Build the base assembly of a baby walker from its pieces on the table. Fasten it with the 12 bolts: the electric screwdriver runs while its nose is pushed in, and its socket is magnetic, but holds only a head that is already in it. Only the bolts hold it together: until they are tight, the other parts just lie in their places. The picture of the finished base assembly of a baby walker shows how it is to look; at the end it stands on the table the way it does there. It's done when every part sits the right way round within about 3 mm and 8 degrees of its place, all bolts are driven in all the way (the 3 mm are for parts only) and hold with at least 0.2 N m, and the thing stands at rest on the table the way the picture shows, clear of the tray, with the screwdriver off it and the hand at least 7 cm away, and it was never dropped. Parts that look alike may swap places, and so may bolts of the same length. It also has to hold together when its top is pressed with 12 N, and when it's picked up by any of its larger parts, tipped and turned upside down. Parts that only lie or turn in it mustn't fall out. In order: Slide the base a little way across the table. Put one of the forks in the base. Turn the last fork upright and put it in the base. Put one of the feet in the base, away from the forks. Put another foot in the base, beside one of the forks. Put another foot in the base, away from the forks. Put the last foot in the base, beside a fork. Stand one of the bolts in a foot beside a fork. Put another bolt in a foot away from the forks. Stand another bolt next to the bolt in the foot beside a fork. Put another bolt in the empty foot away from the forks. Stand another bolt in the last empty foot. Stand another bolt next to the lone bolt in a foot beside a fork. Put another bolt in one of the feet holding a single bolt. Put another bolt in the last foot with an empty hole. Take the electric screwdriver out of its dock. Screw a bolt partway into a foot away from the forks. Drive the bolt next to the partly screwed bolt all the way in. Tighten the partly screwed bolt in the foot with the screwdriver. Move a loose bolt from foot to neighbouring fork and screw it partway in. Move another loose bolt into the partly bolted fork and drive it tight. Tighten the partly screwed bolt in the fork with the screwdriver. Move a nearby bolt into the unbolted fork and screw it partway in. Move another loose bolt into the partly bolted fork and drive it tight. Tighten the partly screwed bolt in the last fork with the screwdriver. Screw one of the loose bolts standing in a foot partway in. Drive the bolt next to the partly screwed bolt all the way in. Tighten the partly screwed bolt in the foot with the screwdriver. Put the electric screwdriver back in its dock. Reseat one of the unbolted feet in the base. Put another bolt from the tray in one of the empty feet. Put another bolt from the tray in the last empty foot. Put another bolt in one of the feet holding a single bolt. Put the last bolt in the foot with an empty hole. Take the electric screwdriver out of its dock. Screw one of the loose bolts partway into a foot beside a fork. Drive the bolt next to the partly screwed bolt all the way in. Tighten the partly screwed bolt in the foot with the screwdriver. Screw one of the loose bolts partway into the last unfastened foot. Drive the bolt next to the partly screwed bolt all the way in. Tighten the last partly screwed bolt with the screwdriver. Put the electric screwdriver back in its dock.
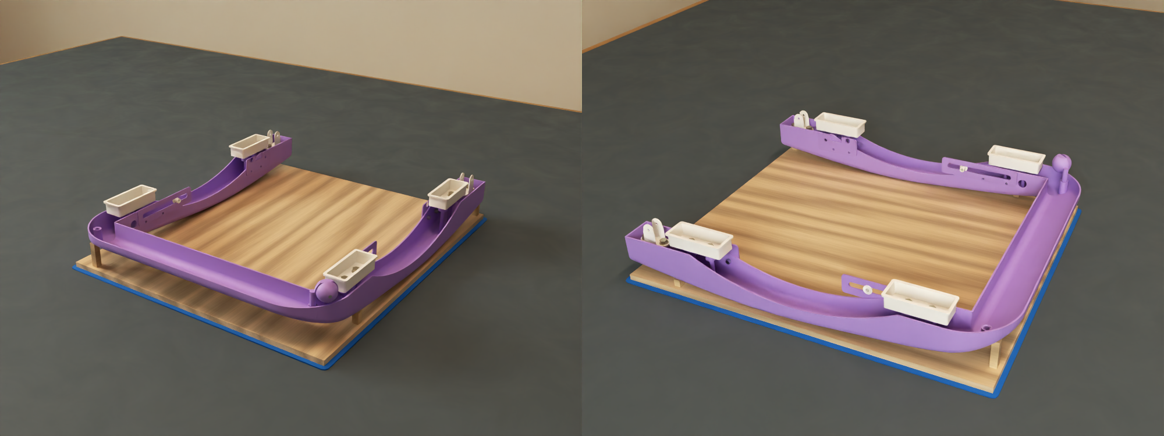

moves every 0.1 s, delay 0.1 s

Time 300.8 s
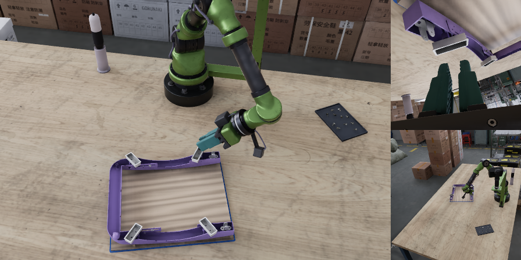C546 R505718450428568510471483406014e509626488

R546497509501472496500
R548499511502471496500
R548500513502471496500
R548500513503471496500
R547500514503471496500
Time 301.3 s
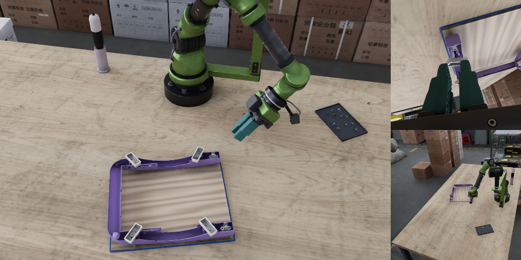C546 R530715455437574475521485403014e515622497

R547500515504471497500e505498507
R547500516504471497500
R547501518504471497500
R547500520504471498500
R546500521505471499500
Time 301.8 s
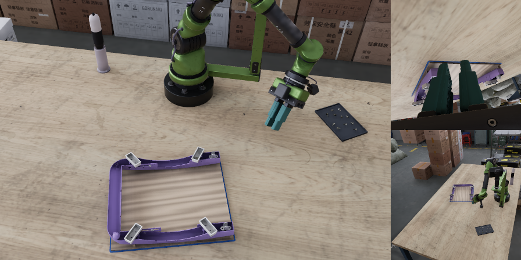C546 R556716464462579452568489428014e518621502

R546500521505470499500
R545500522505470500500
R544500524505471501500
R544501525505471501500
R543503526504470501500e510508494
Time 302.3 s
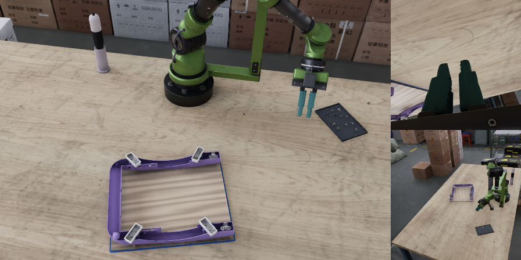C546 R581715475491584447596494474014e523621504

R542508527504470502500
R541514527504471502500
R540522528504471503500
R537527527503472503500
R531529524502476502500e523524488
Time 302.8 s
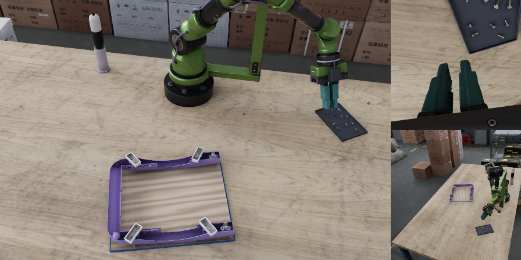C546 R604722490515588456596498529014e532628500

R523529519502482502500e520526485
R514524511501489501500
R506517505501494500500e508516490
R502510502
R500505500500500500500e501508492
